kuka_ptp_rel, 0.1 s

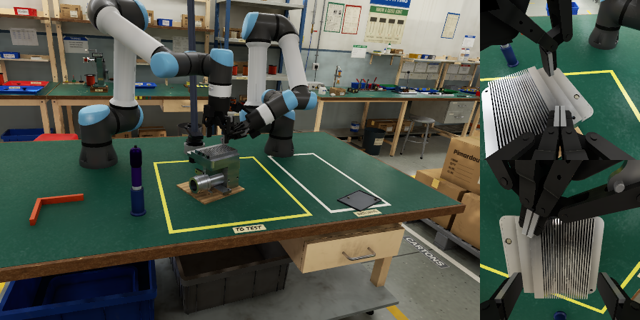R joints 38 8 104 110 90 -77, 385 2 198, -1 -2 -100, 91 42 -2, 85. L joints 5 -10 145 136 32 91, 334 54 178, -7 -84 -53, -100 9 -1, 0. Camera 1445 -292 544, -88 32 -36, 32 95 7

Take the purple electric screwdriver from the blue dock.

; hold
